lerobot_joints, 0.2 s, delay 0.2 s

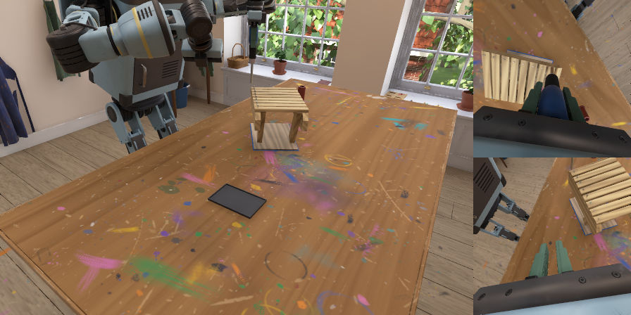R joints 97 43 -70 96 -61 88 115, 446 -130 318, -31 54 -78, 87 50 0, 15. L joints 115 50 -78 120 104 -103 -72, 390 215 353, 0 0 -100, -59 81 0, 36. Torso joints 472. Base. Camera 1076 -859 563, -50 71 -50, 81 58 2
{"right_j1.pos": 97.3, "right_j2.pos": 42.8, "right_j3.pos": -70.2, "right_j4.pos": 96.1, "right_j5.pos": -61.1, "right_j6.pos": 87.9, "right_j7.pos": 114.6, "right_grip.pos": 14, "left_j1.pos": 115.1, "left_j2.pos": 50.3, "left_j3.pos": -78.2, "left_j4.pos": 120.2, "left_j5.pos": 103.5, "left_j6.pos": -102.8, "left_j7.pos": -71.7, "left_grip.pos": 33, "t1.pos": 471.8, "forward.pos": 0.0, "left.pos": 0.0, "turn_left.pos": 0.0}

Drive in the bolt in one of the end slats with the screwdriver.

{"right_j1.pos": 97.2, "right_j2.pos": 42.8, "right_j3.pos": -70.2, "right_j4.pos": 96.2, "right_j5.pos": -61.1, "right_j6.pos": 87.9, "right_j7.pos": 114.7, "right_grip.pos": 14, "left_j1.pos": 114.9, "left_j2.pos": 50.2, "left_j3.pos": -78.1, "left_j4.pos": 120.6, "left_j5.pos": 103.5, "left_j6.pos": -102.7, "left_j7.pos": -71.2, "left_grip.pos": 0, "t1.pos": 471.7, "forward.pos": 0.0, "left.pos": -0.1, "turn_left.pos": 0.0}
